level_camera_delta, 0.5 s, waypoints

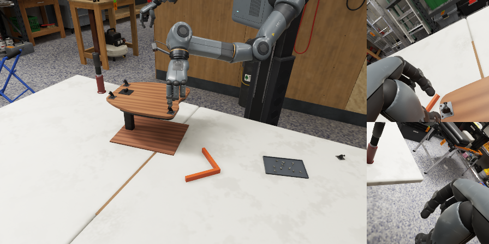R -213 353 1649, 0 100 1, -98 0 -20, 12, tips 17 26 123, 25 67 125, 6 44 75, -13 40 67. L -25 413 787, 0 100 -1, 2 1 100, 14, tips 17 -25 124, 25 -67 125, 6 -44 75, -13 -40 66. Base. Camera 1406, 1 54 84, 100 -2 0

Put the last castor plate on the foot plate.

R500500499500499500501t500500500i500500500m500500500r500500499 L507492501499499500500t500500500i500500500m500500500r500500500 B500500500
